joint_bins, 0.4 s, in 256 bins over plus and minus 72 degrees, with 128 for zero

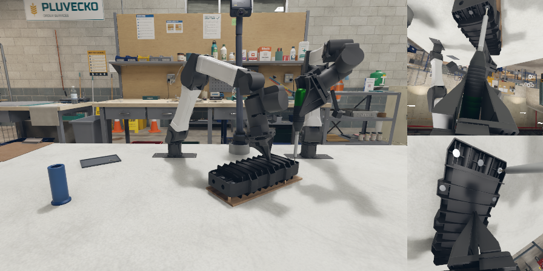R joints 46 27 80 58 87 72, 332 49 86, 14 21 -97, 42 87 25, 2. L joints 10 -13 102 69 38 -64, 302 147 225, 10 -82 -56, 99 11 1, 35. Camera 1019 -143 312, -97 -3 -22, -3 100 0

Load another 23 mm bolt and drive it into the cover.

128 128 128 128 128 128 9 128 128 128 128 128 128 85
